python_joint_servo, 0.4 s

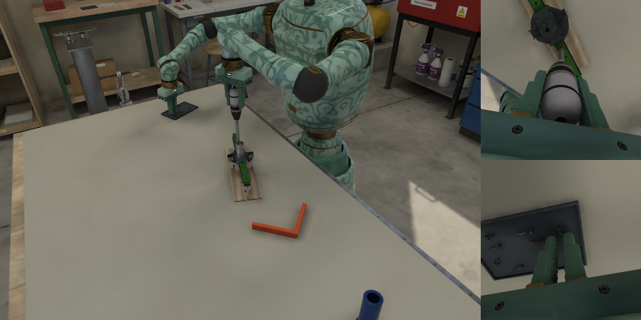R joints 88 52 -95 83 -127 88 -107, 554 -357 27, 4 -7 -100, 90 44 0, 9. L joints 101 34 -75 109 -133 131 58, 462 128 243, 0 0 -100, 49 -87 0, 36. Torso joints 254. Base. Camera 908 1126 779, -34 -75 -57, -90 44 -5
right.servo_j([1.532, 0.901, -1.657, 1.457, -2.225, 1.540, -1.869])
right.gripper.move(0.009)
left.servo_j([1.770, 0.587, -1.315, 1.900, -2.316, 2.287, 1.007])
left.gripper.move(0.036)
torso.move(0.254)
base.move(0.000, 0.000, 0.000)

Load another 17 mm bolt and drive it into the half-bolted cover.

right.servo_j([1.531, 0.902, -1.657, 1.459, -2.225, 1.539, -1.867])
right.gripper.move(0.010)
left.servo_j([1.767, 0.586, -1.316, 1.898, -2.318, 2.283, 1.007])
left.gripper.move(0.001)
